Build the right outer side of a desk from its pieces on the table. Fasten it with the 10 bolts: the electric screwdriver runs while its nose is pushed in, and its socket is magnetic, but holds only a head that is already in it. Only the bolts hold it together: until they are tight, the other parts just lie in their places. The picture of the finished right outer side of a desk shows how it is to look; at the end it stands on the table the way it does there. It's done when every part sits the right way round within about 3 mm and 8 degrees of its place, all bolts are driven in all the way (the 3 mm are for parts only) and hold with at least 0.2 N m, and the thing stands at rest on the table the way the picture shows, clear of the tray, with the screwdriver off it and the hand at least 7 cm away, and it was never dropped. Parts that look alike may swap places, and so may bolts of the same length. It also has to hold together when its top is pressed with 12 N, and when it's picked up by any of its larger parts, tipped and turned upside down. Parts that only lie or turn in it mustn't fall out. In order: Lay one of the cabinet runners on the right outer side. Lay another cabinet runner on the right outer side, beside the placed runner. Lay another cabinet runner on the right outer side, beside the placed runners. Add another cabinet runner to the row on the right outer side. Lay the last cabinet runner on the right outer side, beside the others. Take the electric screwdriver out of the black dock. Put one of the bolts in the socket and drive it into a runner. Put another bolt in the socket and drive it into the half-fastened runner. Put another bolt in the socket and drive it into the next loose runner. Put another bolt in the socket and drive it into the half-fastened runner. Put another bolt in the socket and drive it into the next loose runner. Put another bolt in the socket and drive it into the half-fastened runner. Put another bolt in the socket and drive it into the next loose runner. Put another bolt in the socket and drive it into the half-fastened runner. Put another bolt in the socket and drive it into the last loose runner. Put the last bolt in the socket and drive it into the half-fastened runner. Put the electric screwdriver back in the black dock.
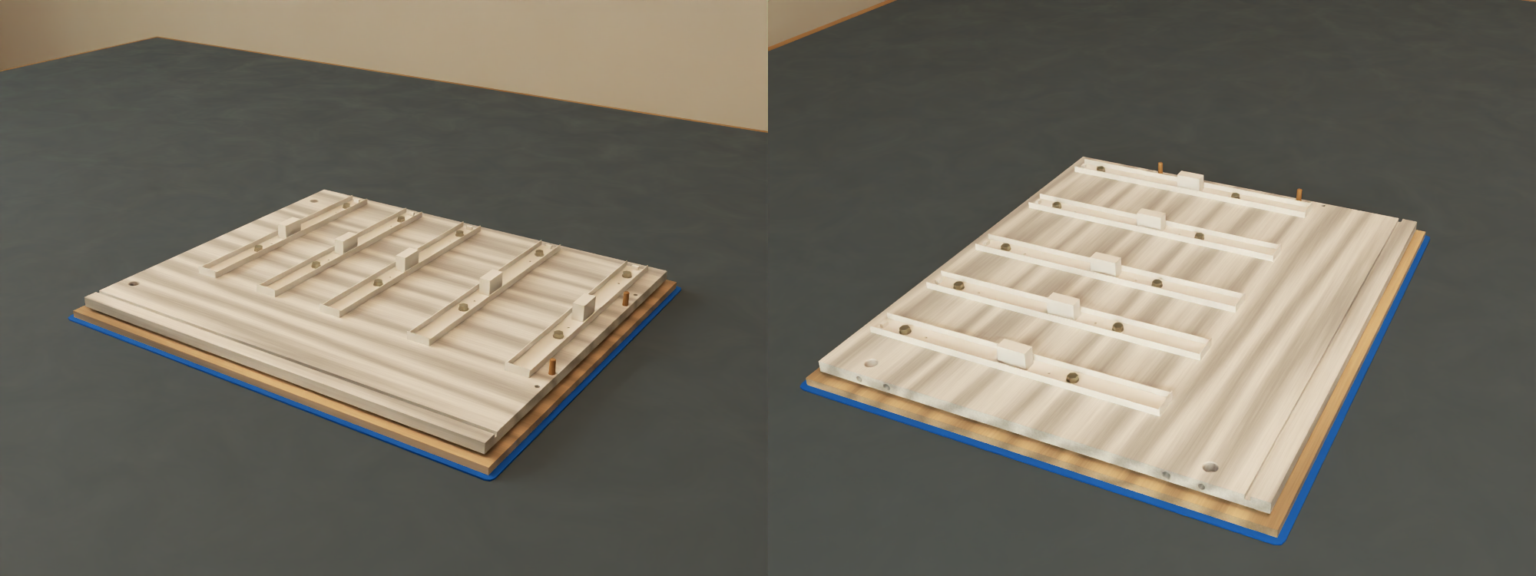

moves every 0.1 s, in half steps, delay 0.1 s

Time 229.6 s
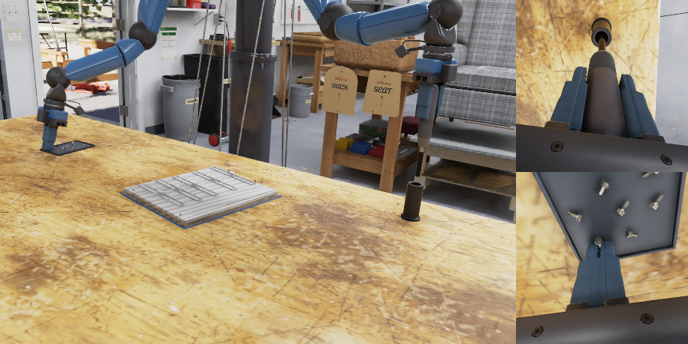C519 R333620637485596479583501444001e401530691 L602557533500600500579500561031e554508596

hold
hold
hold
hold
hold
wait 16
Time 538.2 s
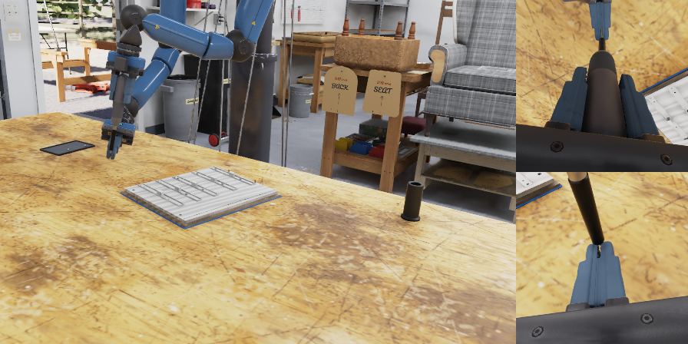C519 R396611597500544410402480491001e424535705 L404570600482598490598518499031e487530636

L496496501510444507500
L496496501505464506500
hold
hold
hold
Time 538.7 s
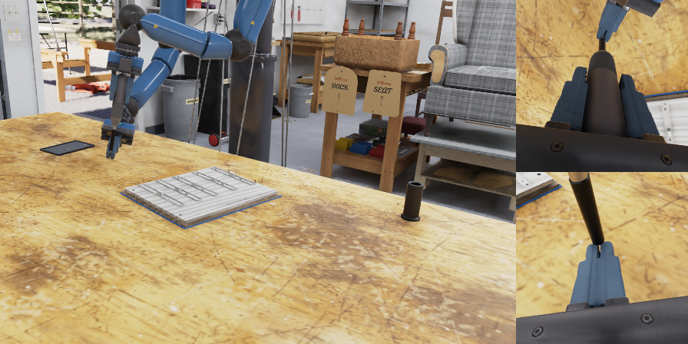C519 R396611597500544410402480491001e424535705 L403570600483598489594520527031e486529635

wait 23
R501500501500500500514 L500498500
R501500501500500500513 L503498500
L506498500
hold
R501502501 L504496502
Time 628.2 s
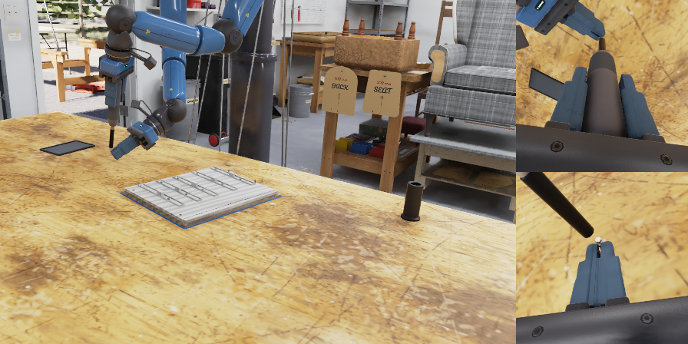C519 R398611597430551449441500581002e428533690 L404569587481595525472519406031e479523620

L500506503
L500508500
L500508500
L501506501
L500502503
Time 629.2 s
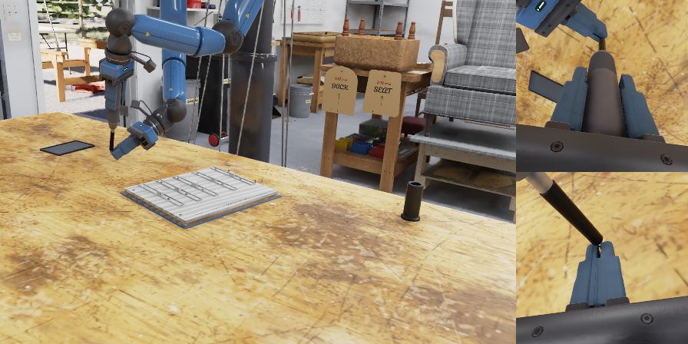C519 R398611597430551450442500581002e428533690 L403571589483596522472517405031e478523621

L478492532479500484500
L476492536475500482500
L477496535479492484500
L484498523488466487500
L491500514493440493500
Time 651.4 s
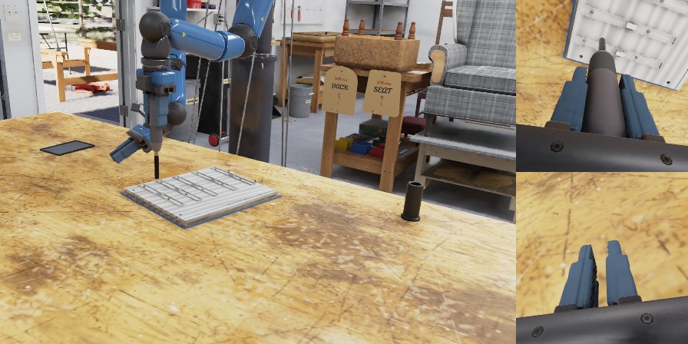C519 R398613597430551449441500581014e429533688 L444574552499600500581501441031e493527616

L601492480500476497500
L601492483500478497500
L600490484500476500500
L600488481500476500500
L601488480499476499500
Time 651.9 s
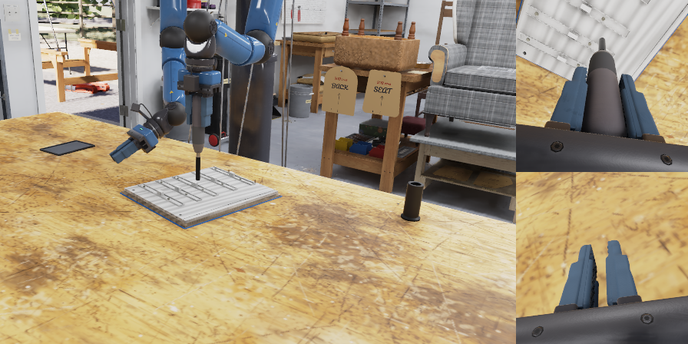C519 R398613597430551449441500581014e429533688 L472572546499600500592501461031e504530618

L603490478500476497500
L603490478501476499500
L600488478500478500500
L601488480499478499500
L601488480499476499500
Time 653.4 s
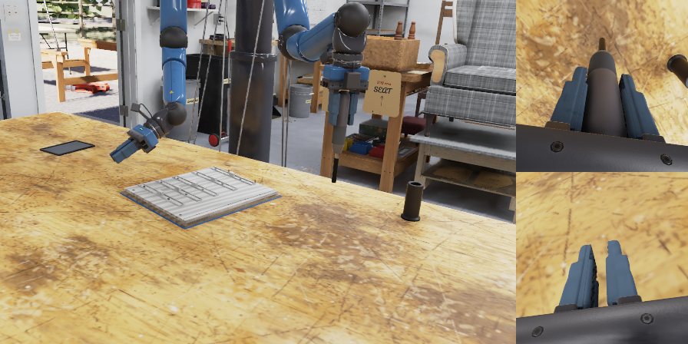C519 R398613597430551449441500581014e429533688 L557563532499600500596501528031e532522604

L600480502500476497500
L600480502499478499500
L600482502500478500500
L600482502500476500500
L595482502499478499500
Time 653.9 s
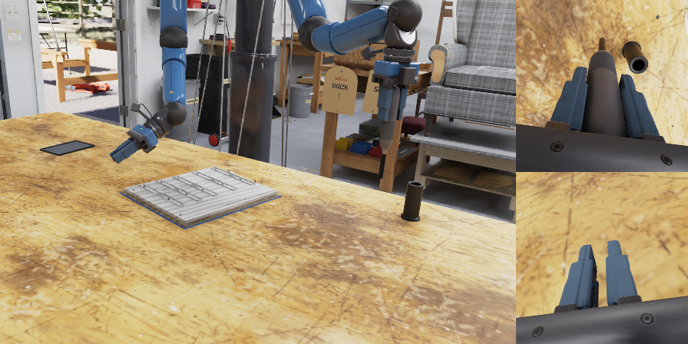C519 R398613597430551449441500581014e429533688 L586559532499600501587500549031e546514598

L578486504499482499500
L558490504499486499500
L534494501
L517496501501496499500
hold
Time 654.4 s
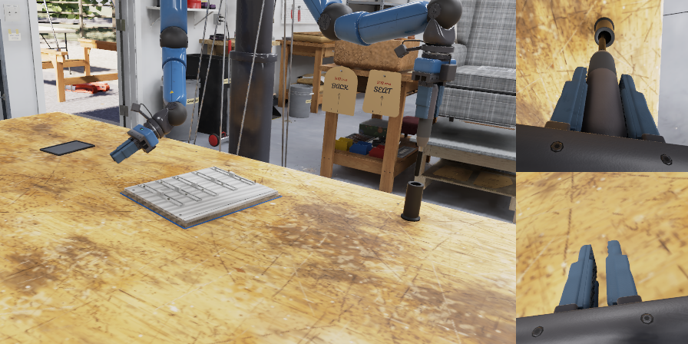C519 R398613597430551449441500581014e429533688 L602557532500600500580500560031e554507595

hold
hold
hold
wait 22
L500500500499500501500
L499504501
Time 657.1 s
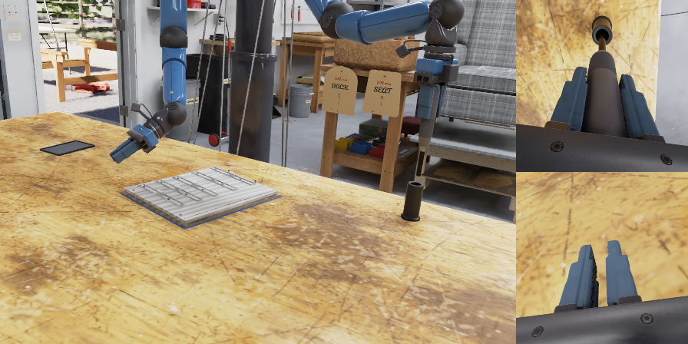C519 R398613597430551449441500581014e429533688 L603558532500600500579500561031e555507595

L498510504
L497516506
L497528506
L497540503
L499550501
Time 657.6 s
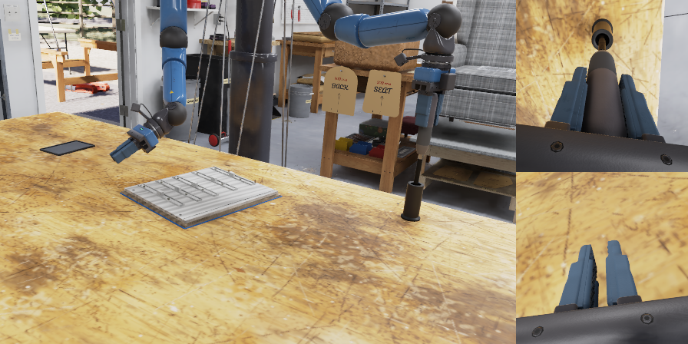C519 R398613597430551449441500581014e429533688 L602565533499600500579501561031e554508596

L500554500
L499552501
L499544501
L499534501
L500524500
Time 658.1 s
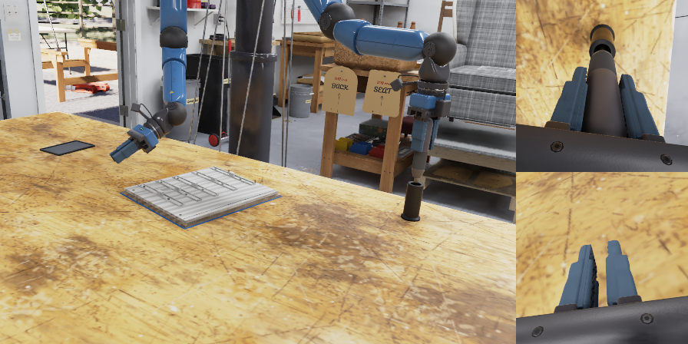C519 R398613597430551449441500581014e429533688 L602579533499600500579500561031e554507595

L500518500
L501514501
L501510501
L500506500
L499502501
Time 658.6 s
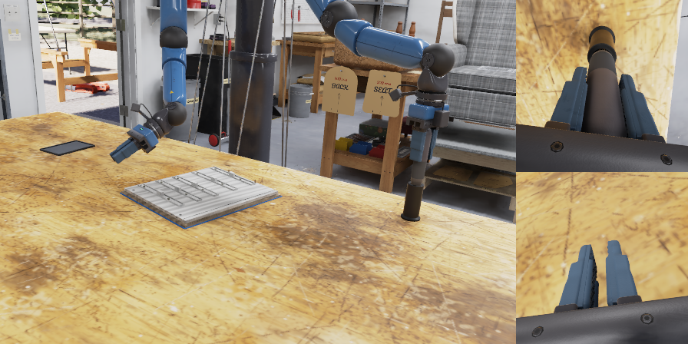C519 R398613597430551449441500581014e429533688 L602584533499600500579501561031e555506594

hold
hold
L500498500
hold
hold
hold
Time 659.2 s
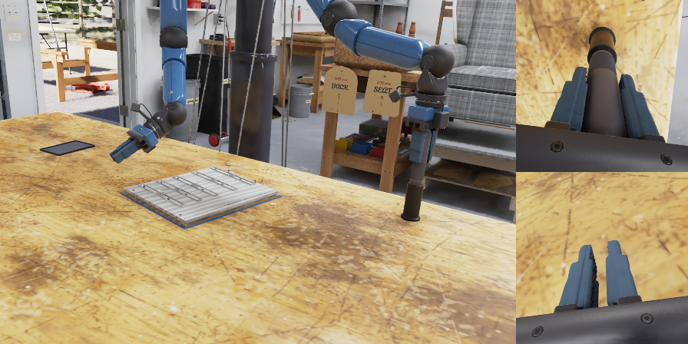C519 R398613597430551449441500581014e429533688 L602584533499600500579501561031e555506594

L500498500499500499500
hold
hold
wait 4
L500498500500500500531
hold
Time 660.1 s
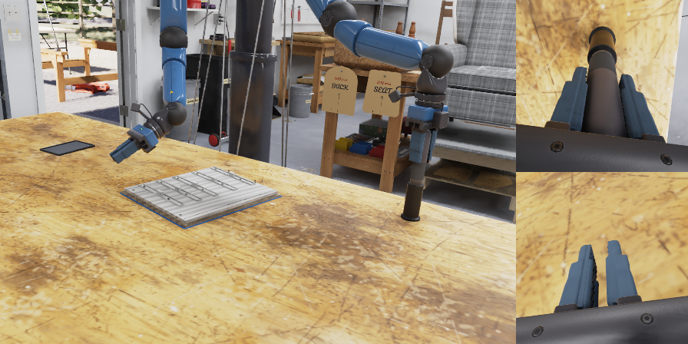C519 R398613597430551449441500581014e429533688 L602584533500600500579500561031e555506594

hold
hold
hold
hold
hold
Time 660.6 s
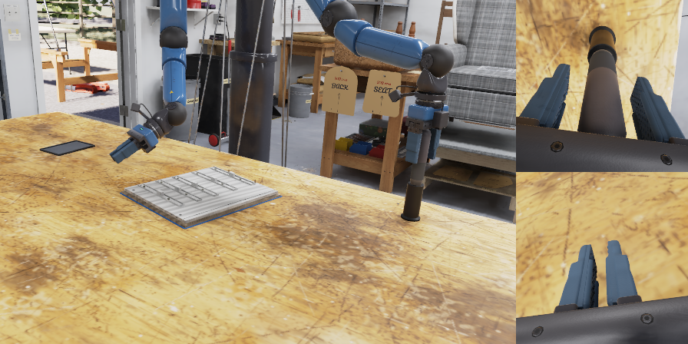C519 R398613597430551449441500581014e429533688 L602584533500600500579500561062e555506594

L501494501
L501484501
L500468500
L499450501
L499438501
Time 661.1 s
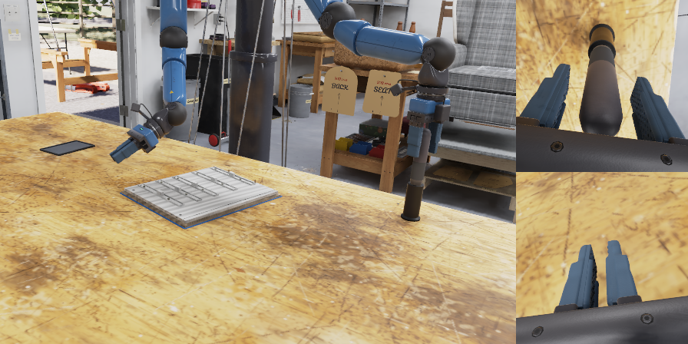C519 R398613597430551449441500581014e429533688 L603577533500600499579500561062e554508596

L501430501
L501430501
L499440501
L499458501
L500472500
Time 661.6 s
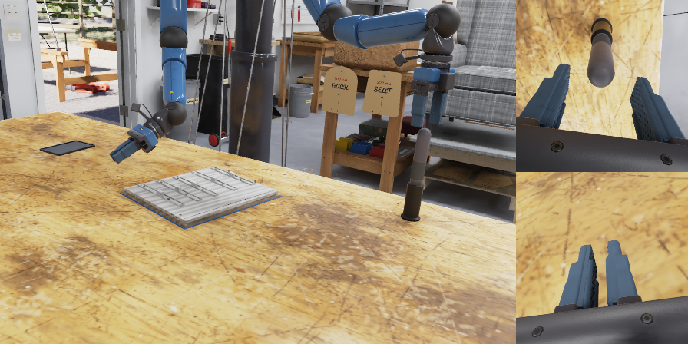C519 R398613597430551449441500581014e429533688 L602560533500600499579500561062e554509596

L500486500
L499494499
hold
hold
hold
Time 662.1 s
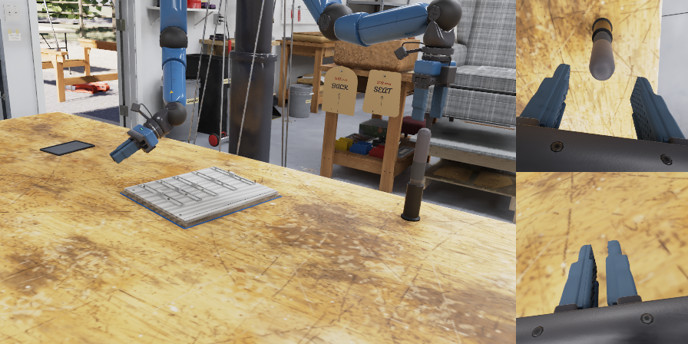C519 R398613597430551449441500581014e429533688 L602559533500600500579500561062e554508596

hold
hold
hold
hold
hold
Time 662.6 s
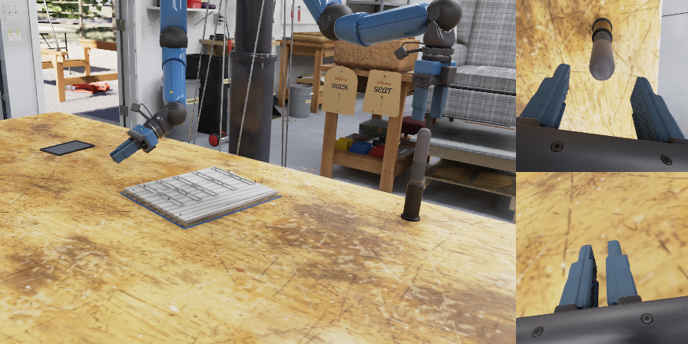C519 R398613597430551449441500581014e429533688 L602559533500600500579500561062e554508596

hold
hold
hold
hold
hold
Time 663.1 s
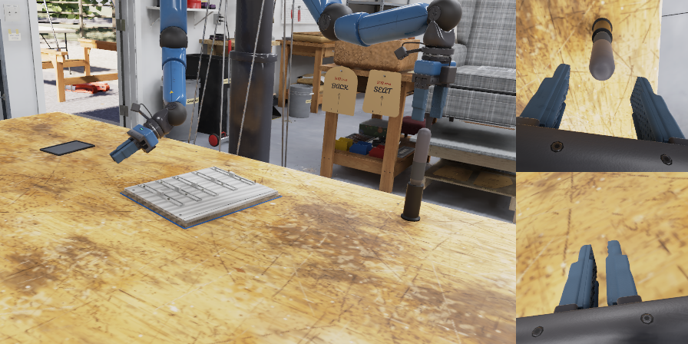C519 R398613597430551449441500581014e429533688 L602559533500600500579500561062e554508596

done
